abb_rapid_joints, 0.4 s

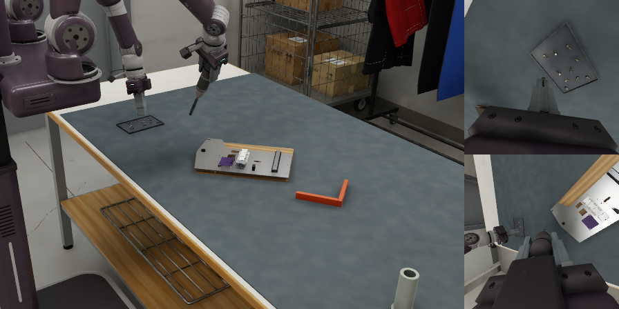R joints 9 4 74 58 47 46 -50, 495 -137 296, 23 49 -84, 18 -87 -46, 39. L joints 7 39 71 50 34 24 -85, 430 184 72, 2 -23 -97, 73 67 -14, 2. Torso joints 829. Base. Camera -423 -1491 845, 54 71 -45, 81 -59 2
T_ROB_R: MoveAbsJ [8.7,3.6,73.6,58.1,47.4,45.7,-50.0], vmax, fine, tool0;
T_ROB_R: g_MoveTo 38.9;
T_ROB_L: MoveAbsJ [7.4,38.6,70.7,50.1,33.6,24.4,-85.1], vmax, fine, tool0;
T_ROB_L: g_MoveTo 1.7;
Set_torso [829.0];
Set_base [0.0,0.0,0.0];

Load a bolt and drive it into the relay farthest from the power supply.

T_ROB_R: MoveAbsJ [8.8,3.5,73.6,58.1,47.5,45.9,-50.1], vmax, fine, tool0;
T_ROB_R: g_MoveTo 28.9;
T_ROB_L: MoveAbsJ [6.7,40.2,69.7,50.6,48.0,27.7,-70.3], vmax, fine, tool0;
T_ROB_L: g_MoveTo 0.0;
Set_base [0.0,0.2,0.0];
